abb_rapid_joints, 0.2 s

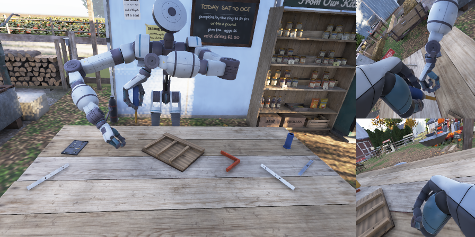R joints 63 71 -72 105 109 -13 17, 641 -267 63, -3 75 -66, 100 0 -4, 0, tips 24 50 133, 28 66 135, 9 55 82. L joints 110 18 -85 106 75 -64 10, 613 -201 312, 13 12 -99, -22 97 9, 22, tips 22 -30 153, 34 -74 154, 10 -70 155. Torso joints 480. Base. Camera 1712 -74 750, -90 10 -43, 8 100 5
T_ROB_R: MoveAbsJ [63.3,71.3,-72.0,104.6,109.0,-12.8,16.7], vmax, fine, tool0;
T_ROB_R: g_MoveTo 0.0;
T_ROB_R: Set_thumb [24.1,50.3,132.9];
T_ROB_R: Set_index [28.2,65.8,135.2];
T_ROB_R: Set_middle [8.8,55.4,81.9];
T_ROB_L: MoveAbsJ [110.4,18.3,-85.0,106.0,75.3,-64.4,9.5], vmax, fine, tool0;
T_ROB_L: g_MoveTo 21.5;
T_ROB_L: Set_thumb [22.0,-30.2,152.8];
T_ROB_L: Set_index [33.6,-73.8,153.9];
T_ROB_L: Set_middle [9.5,-70.5,154.7];
Set_torso [480.4];
Set_base [0.0,0.0,0.0];

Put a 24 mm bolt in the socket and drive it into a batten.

T_ROB_R: MoveAbsJ [50.7,67.4,-58.6,104.7,125.3,-13.1,3.4], vmax, fine, tool0;
T_ROB_R: Set_thumb [24.9,53.0,131.8];
T_ROB_R: Set_index [28.6,62.9,133.5];
T_ROB_R: Set_middle [8.8,55.4,81.8];
T_ROB_L: MoveAbsJ [110.5,18.3,-85.0,106.1,75.4,-64.5,9.6], vmax, fine, tool0;
T_ROB_L: g_MoveTo 6.4;
T_ROB_L: Set_thumb [23.9,-56.3,145.8];
T_ROB_L: Set_index [31.0,-59.8,148.7];
T_ROB_L: Set_middle [7.8,-58.9,148.5];
